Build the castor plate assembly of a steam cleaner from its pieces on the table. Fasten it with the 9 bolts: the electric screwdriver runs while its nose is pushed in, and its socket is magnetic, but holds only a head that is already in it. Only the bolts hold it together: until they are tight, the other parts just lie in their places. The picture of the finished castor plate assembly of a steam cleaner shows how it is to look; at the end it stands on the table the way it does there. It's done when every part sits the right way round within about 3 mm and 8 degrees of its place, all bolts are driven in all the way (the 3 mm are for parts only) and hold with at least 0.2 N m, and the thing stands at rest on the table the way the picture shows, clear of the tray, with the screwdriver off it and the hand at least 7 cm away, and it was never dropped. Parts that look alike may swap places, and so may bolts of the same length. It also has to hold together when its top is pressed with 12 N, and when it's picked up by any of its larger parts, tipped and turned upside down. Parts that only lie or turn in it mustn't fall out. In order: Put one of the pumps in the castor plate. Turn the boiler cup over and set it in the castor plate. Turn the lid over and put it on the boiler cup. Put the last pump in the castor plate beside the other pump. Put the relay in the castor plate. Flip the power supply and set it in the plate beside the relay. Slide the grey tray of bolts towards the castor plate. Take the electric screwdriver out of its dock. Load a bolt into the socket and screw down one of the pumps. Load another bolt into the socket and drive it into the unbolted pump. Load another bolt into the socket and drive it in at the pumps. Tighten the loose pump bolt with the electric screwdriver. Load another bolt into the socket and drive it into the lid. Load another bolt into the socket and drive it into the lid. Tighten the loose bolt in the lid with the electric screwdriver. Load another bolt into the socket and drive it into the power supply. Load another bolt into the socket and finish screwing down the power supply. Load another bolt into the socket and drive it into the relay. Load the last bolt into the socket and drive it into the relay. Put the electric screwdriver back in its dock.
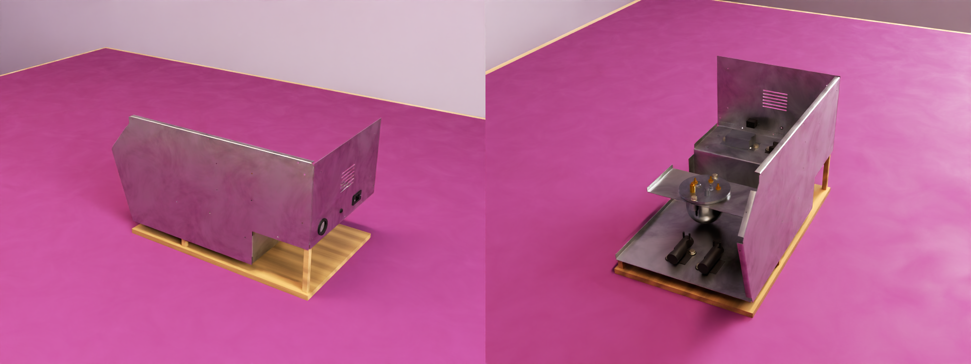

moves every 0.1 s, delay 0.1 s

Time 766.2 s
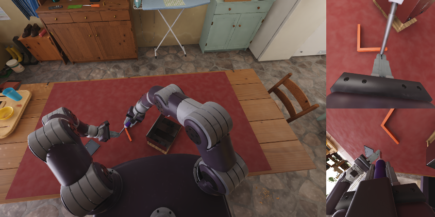C558 R450696346444581483582553480031e509597319 L428727339560578518530500404002e409618309

R500501498
hold
R500500498500499500500
R500501499503495501500
R500501499506491502500
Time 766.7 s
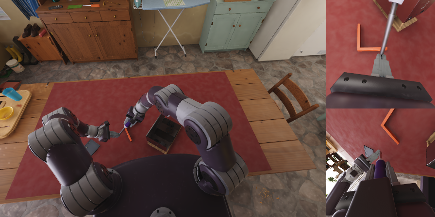C558 R449696346444581483583554483031e509597319 L428727339560578518530500404002e409618309

R501500499507490503500
R501499498508489503500
R500499497508489503500
R499499497508489502500
R500500497508489503500
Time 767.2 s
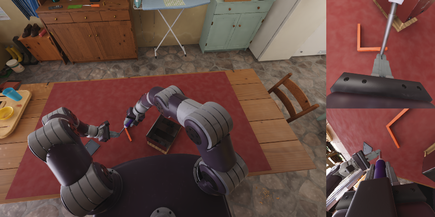C558 R449696345444581484582558507031e509598318 L428727339560578518529500404002e409618309

R502501497507489503500
R503501498507489503500
R503502498507488502500
R503502499508488502500
R502501500508489502500
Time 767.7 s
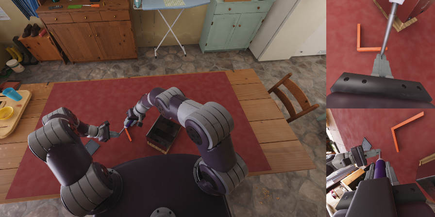C558 R450697345444581483575559530031e511599317 L428727339560578518529500404002e409618309

R501499501508489502500
R500499501508489502500
R500498500508489502500
R500498499509489502500
R500498498512485504500
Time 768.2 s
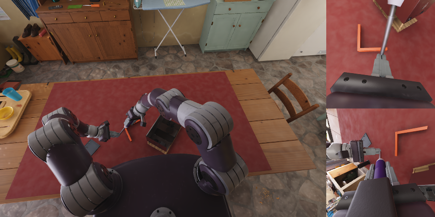C558 R449697346444581483564555553030e511600317 L428727339560578519530500405001e409618308

R501499498514481505500
R502499498515479505500
R502499499515478505500
R502499499515478505500
R501499499515478505500
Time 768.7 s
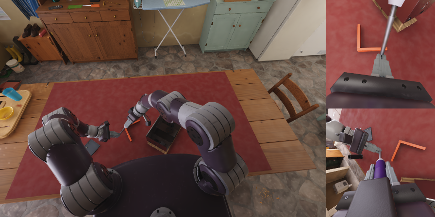C558 R450697346444581483534541585031e512602315 L428727339560578519530500404002e409618309

R501499499515479505500
R501499499515478505500
R501499499515478505500
R501498500515479505500
R501498500515479505500
